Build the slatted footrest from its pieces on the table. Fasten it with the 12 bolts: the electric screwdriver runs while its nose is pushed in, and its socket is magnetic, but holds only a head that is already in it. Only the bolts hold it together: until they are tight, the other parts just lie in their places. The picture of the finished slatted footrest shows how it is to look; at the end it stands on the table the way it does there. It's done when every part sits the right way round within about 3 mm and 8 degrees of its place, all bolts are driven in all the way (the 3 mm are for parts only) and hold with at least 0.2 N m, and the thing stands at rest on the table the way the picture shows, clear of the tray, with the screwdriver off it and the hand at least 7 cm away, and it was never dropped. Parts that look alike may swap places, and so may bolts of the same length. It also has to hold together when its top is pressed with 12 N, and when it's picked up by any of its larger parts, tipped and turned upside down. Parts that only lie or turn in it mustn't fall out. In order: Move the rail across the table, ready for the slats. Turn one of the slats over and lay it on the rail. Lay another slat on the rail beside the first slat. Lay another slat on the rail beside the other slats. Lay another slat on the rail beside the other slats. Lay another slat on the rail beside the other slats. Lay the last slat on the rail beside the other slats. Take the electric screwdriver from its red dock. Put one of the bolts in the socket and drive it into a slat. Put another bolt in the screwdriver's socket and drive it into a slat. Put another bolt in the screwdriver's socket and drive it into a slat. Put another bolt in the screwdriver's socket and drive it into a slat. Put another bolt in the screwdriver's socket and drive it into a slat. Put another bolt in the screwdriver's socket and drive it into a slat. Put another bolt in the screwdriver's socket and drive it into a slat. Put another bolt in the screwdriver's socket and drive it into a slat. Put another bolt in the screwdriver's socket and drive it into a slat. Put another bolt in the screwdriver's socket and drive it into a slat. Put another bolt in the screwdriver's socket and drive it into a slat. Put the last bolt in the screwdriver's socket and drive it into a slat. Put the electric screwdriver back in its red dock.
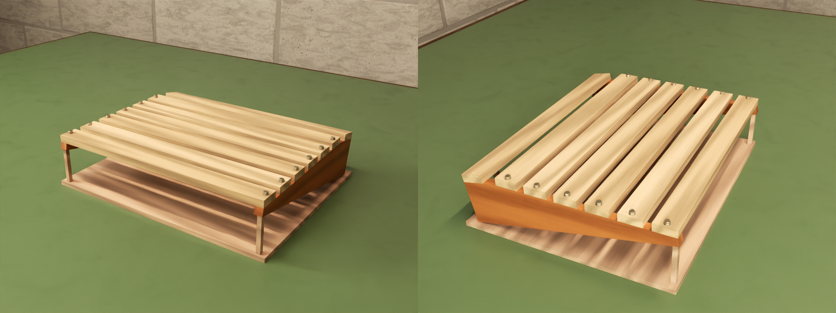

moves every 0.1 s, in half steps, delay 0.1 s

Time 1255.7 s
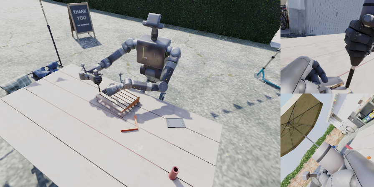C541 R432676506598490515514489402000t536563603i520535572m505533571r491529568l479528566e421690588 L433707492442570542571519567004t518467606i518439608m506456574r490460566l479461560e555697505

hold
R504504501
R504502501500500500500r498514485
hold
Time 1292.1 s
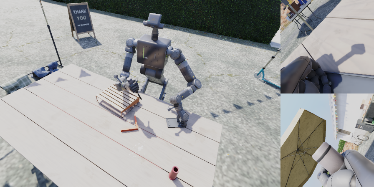C541 R506658466586449504500492400000t536563603i520535571m505534571r491529567l479528566e469710562 L596740434505600495435507576000t518460604i519446606m506456564r490459558l479460552e631695513

Rl500511481 L499504504m500499499
Lr500499499
Rm500509487 Li501504499r499499499l500499500
Lt501496499
hold
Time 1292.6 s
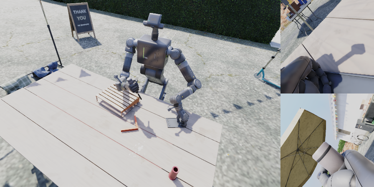C541 R506658466586449504500492400000t536563603i520535571m505534571r491529567l479528566e469710562 L596740434505600495435507576000t518460605i519446606m506455563r490458556l478458551e631695513

Lr500499500
Lt500496498
Le428588550
hold
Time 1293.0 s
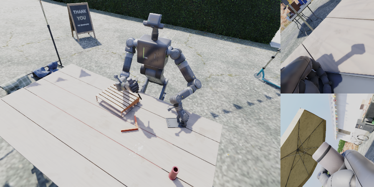C541 R507658466586449504500492400000t536563603i520535571m505534571r491529567l479528566e469710562 L596740434505600494436508576000t518459605i520446607m506455563r490457556l478458551e627699516

Li500505498
Lt500499500i500503499m500500501
Rl499511481 L501502502m500500502r500501502l501501502
L501498502m500501503
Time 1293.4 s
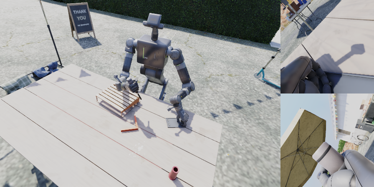C541 R506658466586449504500492400000t536563603i520535571m505534571r491529567l479528566e469711562 L596740434505600495435507576000t518459604i519446606m506455563r490457556l478458551e622705519

L501490502r500501502
L501478504m500500502l500500501
L497462505500502502500r500500501
L490452508500506510500t500497499
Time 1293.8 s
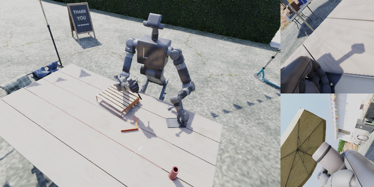C541 R507658465586449504500492400000t536563603i520535571m505534571r491529567l479528566e469711562 L596738435505600495435507576000t518460605i519447607m506456566r490458559l479459553e622705519

L479450509501512521500t501497499
L469456515500518531500t501496499i501503499m500500499r500500499l500500499
L456468518502524542500t501496498i501504498m500500498r500500498
L449478524502530550500t501495498i501505498r500499498l500499498
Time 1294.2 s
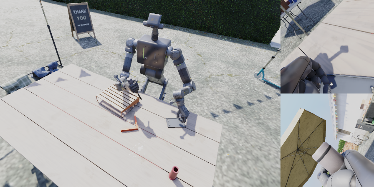C541 R506658466586449504500492400000t536563603i520535571m505534571r491529567l479528566e469711562 L589729437485599497444494583000t518459605i520446607m506456565r490458558l478459553e625705521

L442484525502532556500i500505497m500499498r500499498
R504496501 L440486526501534560500
R513496497m501509487e497494495 L438488526501534560500i501505497
R523498491e496492491 L438490526499534560500m500500499
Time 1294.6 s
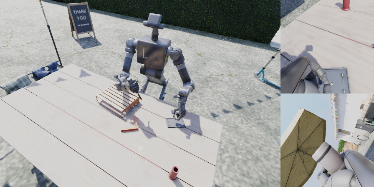C541 R507658465586449504500492400000t536563603i520535571m506534571r491529567l479528566e469710562 L575726441448585506471476593000t518459606i519447607m506455564r490457557l478458551e625708528

R534500486e500490485 L438490524500532558500r500500499
R544502480e502488482 L436490523501534560500
R553500478r499514485e501484478 L436490523502534558500t500495497
R555502477m500509487l500511481e500482475 L436492523501534560500
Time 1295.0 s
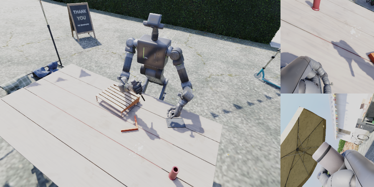C541 R514658462586449504500492400000t536563603i520535571m506534571r491529567l479528566e469709559 L563724446424562520500470595000t518459606i520447607m506455563r490457556l478458551e622711532

R555504477e502482474 L436492525502532558500
R555502477e505480470 L438490524500530556500
R555502477e509478471 L441484520500528548500
R555502479m499509487e511478472 L451482516501522537500t501495497
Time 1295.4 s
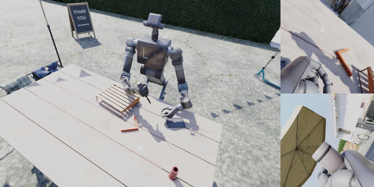C541 R526660457586449504500492400000t536563603i520535571m506534571r492529568l479528566e471705554 L549722451412529538532476592000t518459605i520447607m506455563r490457556l478458551e613715532

R548502481e513480474 L462478511501516527500
R541500485r498513484e512482478 L473478508500508515500
R527498490 L484480504
R517498496e505490489 L491484502500500502500
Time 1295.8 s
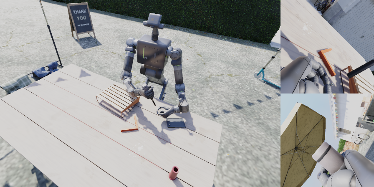C541 R535661452586449504500492400000t536563603i520535571m505534571r491529568l479528566e473702549 L542717453413515547544481588000t518459605i520447607m506455563r490457556l478458551e606717529

hold
Rl499511481
hold
hold
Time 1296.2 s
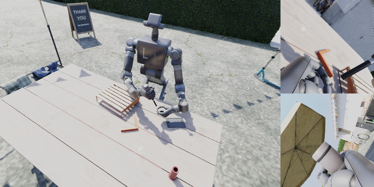C541 R536661452586449504500492400000t536563603i520535571m505534571r491529567l479528566e474701548 L541716453413514547544482588000t518459605i520447607m506455563r490457556l478458551e606716529

hold
hold
hold
hold
hold
Rm500509487
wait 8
Li500506497
hold
hold
Lt502494497i501505497
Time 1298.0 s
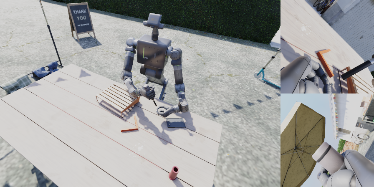C541 R536661452586449504500492400000t536563603i520535571m505534571r491529567l479528566e474701548 L541716453413514547544482588000t518459606i519447607m506455563r490457556l478458551e606716529

hold
hold
Lt501494497
L498492501
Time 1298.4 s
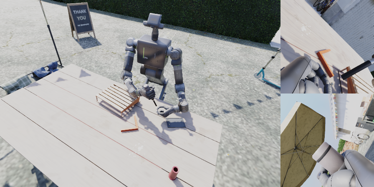C541 R536661452586449504500492400000t536563603i520535571m505534571r491529567l479528566e474701548 L541716453413514547544482588000t519459606i519447607m506455563r490457556l478458551e606716529

L498484500
L496476499
L496476499
L496478501
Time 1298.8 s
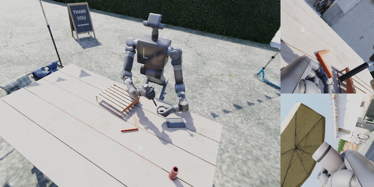C541 R536661452586449504500492400000t536563603i520535571m505534571r491529567l479528566e474701548 L541714452413514547544482588000t519459606i519447607m506455563r490457556l478458551e606716528

L498482501
Lt500494497
hold
hold
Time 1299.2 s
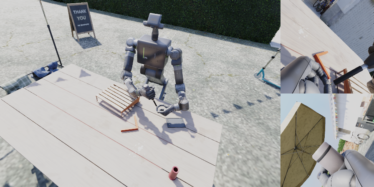C541 R536661452586449504500492400000t536563603i520535571m505534571r491529567l479528566e474701548 L540711452413514547544482588000t519459606i519447607m506455563r490457556l478458551e606716527

Rl500511481
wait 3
L497496503
Ri502510483 L495494503
L495492503
Rm501509487 L496490501
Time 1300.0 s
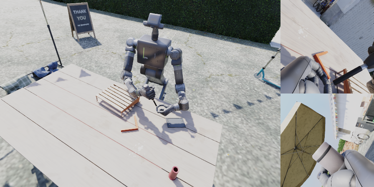C541 R536661452586449504500492400000t536563603i520535571m505534571r491529567l479528566e474701548 L540710452413514547544482588000t519459606i519447607m506455563r490457556l478458551e606716527

L496490501
L496490501
L496492501
Rm500509487
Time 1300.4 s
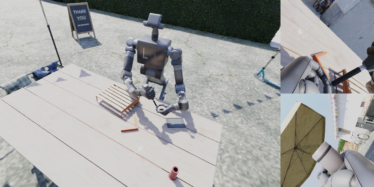C541 R536661452586450504500492400000t536563603i520535571m506534571r491529567l479528566e474700548 L539709452413514547544482588000t518459606i519447608m506455563r490457556l478458551e606716527

Ri502510484
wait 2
Rm499509487
L497494503t502491494i502509494m500500501
L495492503t503486491i503513491
Rl499511482 L495488503t503485490
